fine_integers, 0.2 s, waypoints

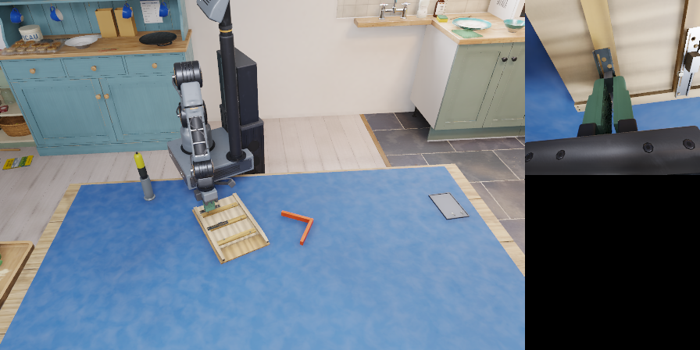R 146 354 55, 0 0 -100, 0 100 0, 7. Base. Camera 454 1475 1085, -35 -71 -61, -89 46 -3
14626,35438,5532,-70,-31390,-72,684,0,0,0

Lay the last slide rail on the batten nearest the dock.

14710,35520,5099,-86,-31398,-38,0,-1,2,0
